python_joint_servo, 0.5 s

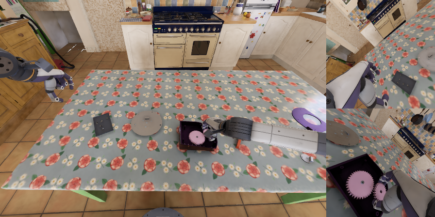R joints 70 66 -97 125 32 -55 67, 473 -227 826, 1 -1 -100, 98 21 1, 45, tips 16 18 124, 23 77 125, 6 79 125, -10 43 56, -22 42 51. L joints 42 68 -16 114 66 -89 28, 515 388 1052, 0 0 -100, -100 1 0, 41, tips 15 -9 117, 15 -85 118, 6 -44 74, -10 -40 66, -21 -39 59. Torso joints 667. Base. Camera 129 1 1378, 69 0 -73, 0 -100 0
right.servo_j([1.222, 1.150, -1.692, 2.190, 0.565, -0.963, 1.164])
right.gripper.move(0.045)
right.move_thumb(0.016, 0.018, 0.124)
right.move_index(0.023, 0.077, 0.125)
right.move_middle(0.006, 0.079, 0.125)
right.move_ring(-0.010, 0.043, 0.056)
right.move_little(-0.022, 0.042, 0.051)
left.servo_j([0.733, 1.187, -0.285, 1.986, 1.151, -1.558, 0.487])
left.gripper.move(0.041)
left.move_thumb(0.015, -0.009, 0.117)
left.move_index(0.015, -0.085, 0.118)
left.move_middle(0.006, -0.044, 0.074)
left.move_ring(-0.010, -0.040, 0.066)
left.move_little(-0.021, -0.039, 0.059)
torso.move(0.667)
base.move(0.000, 0.000, 0.000)

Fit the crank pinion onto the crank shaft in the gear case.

right.servo_j([1.216, 1.151, -1.695, 2.184, 0.561, -0.957, 1.164])
right.gripper.move(0.018)
right.move_thumb(0.016, 0.035, 0.122)
right.move_index(0.023, 0.068, 0.124)
right.move_middle(0.006, 0.069, 0.124)
right.move_little(-0.021, 0.042, 0.051)
left.servo_j([0.735, 1.185, -0.287, 1.984, 1.150, -1.559, 0.486])
